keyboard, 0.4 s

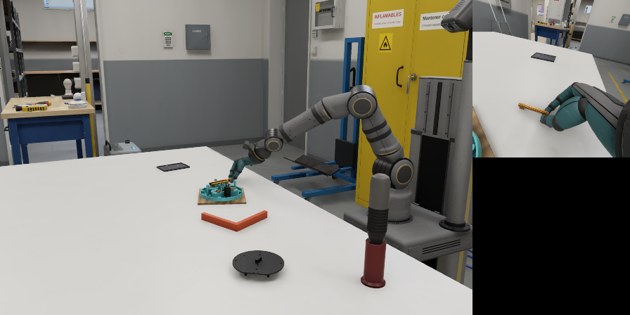R -21 436 1481, -51 82 -25, -38 4 92, 0, tips 13 30 104, 14 47 105, 6 37 54. Base. Camera 448, 0 23 97, 100 1 0

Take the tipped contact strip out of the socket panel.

> z7 thumb 0 -4 0 index -1 6 0 middle 0 -1 6
